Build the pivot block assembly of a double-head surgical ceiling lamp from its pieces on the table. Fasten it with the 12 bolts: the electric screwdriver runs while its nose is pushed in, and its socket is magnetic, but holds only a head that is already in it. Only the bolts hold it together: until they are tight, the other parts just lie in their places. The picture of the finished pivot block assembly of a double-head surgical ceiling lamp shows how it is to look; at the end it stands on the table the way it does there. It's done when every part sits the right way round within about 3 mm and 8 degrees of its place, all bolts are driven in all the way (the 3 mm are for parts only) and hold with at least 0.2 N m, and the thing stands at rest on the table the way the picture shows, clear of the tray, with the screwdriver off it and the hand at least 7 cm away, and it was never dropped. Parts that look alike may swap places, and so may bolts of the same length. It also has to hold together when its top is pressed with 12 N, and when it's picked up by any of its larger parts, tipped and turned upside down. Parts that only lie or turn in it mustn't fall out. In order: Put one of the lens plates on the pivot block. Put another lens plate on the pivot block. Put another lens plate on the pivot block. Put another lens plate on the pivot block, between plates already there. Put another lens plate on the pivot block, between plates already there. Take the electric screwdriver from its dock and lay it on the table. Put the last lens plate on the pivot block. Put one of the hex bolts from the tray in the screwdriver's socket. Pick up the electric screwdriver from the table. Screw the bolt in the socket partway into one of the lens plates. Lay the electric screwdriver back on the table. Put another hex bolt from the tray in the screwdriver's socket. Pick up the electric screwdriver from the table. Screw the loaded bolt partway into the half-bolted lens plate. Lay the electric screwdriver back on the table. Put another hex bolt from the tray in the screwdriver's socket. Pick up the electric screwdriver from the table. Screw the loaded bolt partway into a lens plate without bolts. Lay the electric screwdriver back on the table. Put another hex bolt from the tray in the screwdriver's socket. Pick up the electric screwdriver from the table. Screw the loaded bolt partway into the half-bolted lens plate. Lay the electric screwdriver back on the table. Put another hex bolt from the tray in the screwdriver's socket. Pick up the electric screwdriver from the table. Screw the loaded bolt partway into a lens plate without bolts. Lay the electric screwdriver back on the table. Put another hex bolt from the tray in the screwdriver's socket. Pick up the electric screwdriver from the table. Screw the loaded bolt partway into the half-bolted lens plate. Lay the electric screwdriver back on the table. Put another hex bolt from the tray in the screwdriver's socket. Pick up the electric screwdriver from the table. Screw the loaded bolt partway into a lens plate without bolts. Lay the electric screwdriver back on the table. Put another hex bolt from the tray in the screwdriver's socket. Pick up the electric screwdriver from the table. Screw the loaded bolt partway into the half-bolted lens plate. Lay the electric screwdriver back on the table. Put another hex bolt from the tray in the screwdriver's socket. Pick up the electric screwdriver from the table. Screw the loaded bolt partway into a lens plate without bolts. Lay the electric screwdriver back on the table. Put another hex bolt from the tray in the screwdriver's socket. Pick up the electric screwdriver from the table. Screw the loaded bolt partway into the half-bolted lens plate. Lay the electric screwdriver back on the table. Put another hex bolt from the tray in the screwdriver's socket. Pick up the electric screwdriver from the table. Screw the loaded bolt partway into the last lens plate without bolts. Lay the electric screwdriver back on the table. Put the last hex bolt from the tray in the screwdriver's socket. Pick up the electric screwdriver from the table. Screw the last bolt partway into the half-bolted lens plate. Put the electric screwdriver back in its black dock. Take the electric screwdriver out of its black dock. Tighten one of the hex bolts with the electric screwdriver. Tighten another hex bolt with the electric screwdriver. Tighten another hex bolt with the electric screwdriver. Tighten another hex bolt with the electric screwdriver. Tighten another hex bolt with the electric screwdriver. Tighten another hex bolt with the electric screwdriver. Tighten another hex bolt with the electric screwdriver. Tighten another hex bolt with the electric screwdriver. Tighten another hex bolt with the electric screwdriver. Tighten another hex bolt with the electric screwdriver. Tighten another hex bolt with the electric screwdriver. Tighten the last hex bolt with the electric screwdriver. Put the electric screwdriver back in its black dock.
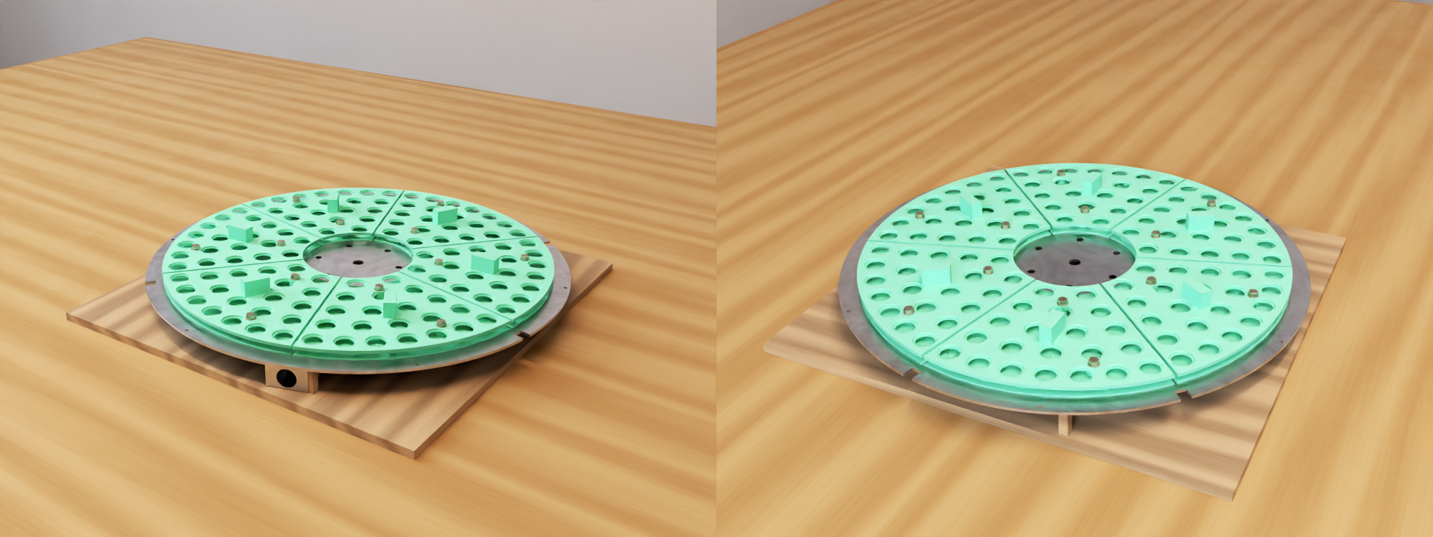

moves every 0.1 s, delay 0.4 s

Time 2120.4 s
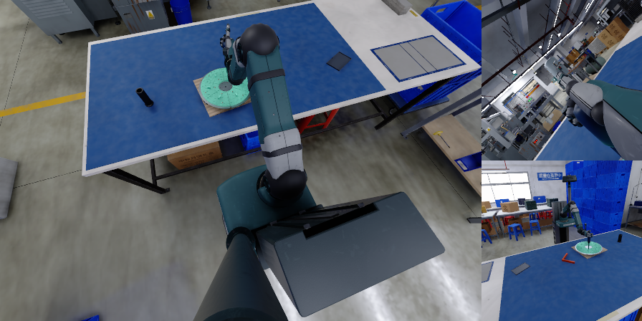C569 R472628459421497561561497579000t566595580i522543576m505542577e511566350

hold
R502507500
hold
hold
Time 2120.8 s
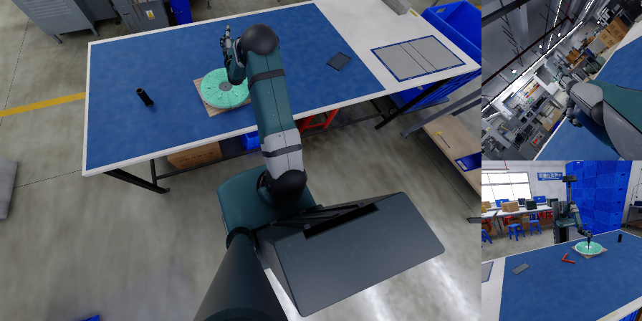C569 R471628459421497561561497579000t566595580i522542576m505542577e510566349

hold
hold
hold
hold
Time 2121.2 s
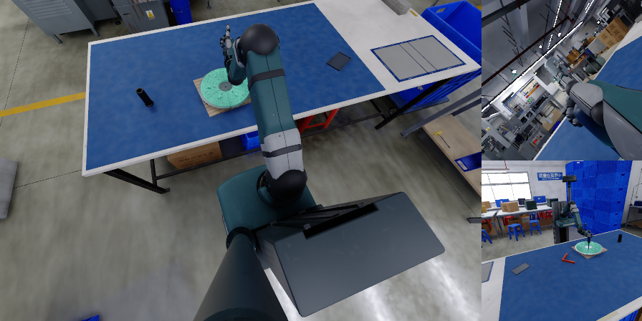C569 R471628459421497561561497579000t566595580i522542576m505542577e511566350

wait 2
R501506500
R501502500
R500496500
R500493500
R501492500
R501492500
hold
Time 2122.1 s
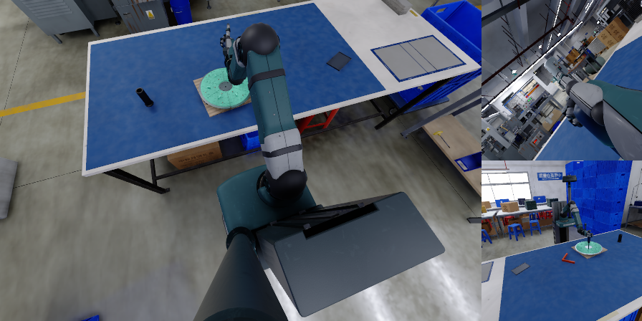C569 R472627459421497561561497579000t566595580i522542575m505542577e511566349

hold
hold
hold
hold
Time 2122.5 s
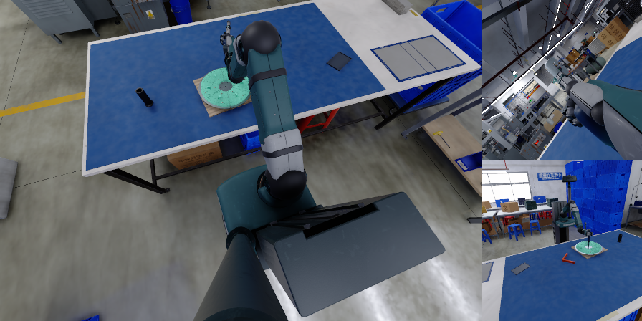C569 R472625459421496561561497579000t565595580i522542575m505542577e511564348

R500496500
R500492500
R500491505
R499493514
R498496524500501500500
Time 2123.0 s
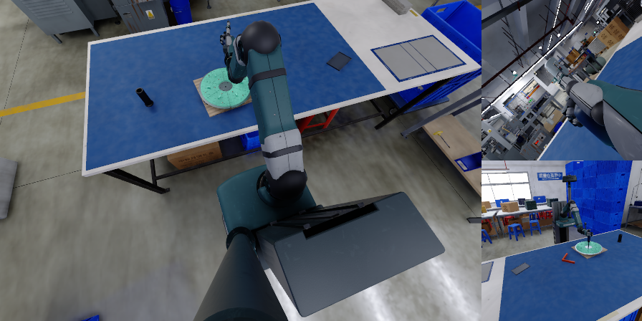C569 R472624459421496561561497579000t565595580i522542575m505542577e511564348

R498499529
R498500528
R499502524500501499500
R500504516
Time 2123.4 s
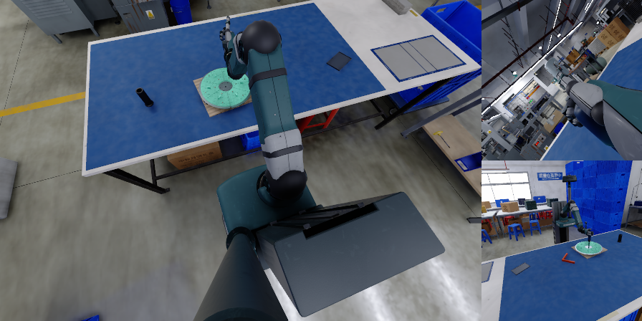C569 R471622463421496561561497579000t565595580i522542575m505542577e511564348

R501507507
R502506502
R501503500500500500500
hold
